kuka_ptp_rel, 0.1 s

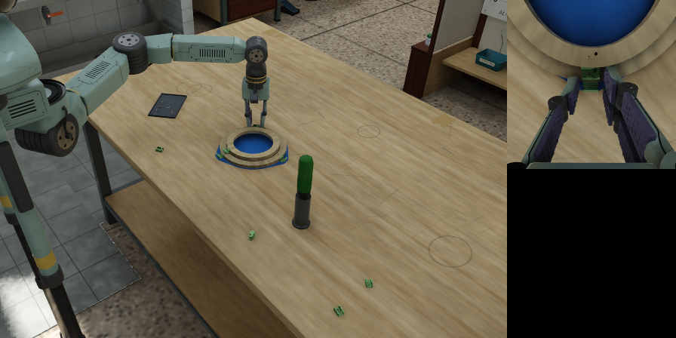R joints -33 98 95 71 80 87 96, 851 -27 32, 0 0 -100, -73 68 0, 29. Torso joints 580. Base. Camera -6 -1103 927, 48 62 -62, 79 -62 0

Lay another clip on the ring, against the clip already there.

GRIP(34.5)
